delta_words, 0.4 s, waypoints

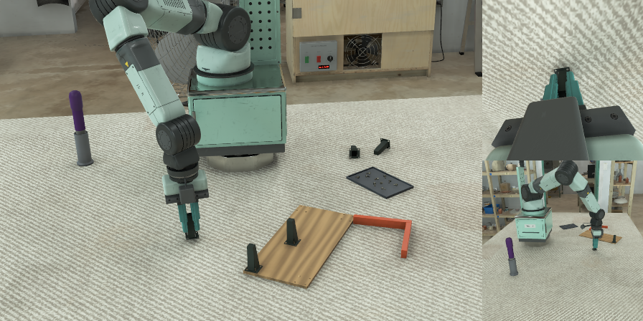R -150 800 1383, 4 100 1, -98 4 -17, 16. Camera 840, -2 42 91, 100 4 0

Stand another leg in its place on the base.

R right 36 up 67 near 26 ccw 9 close 15
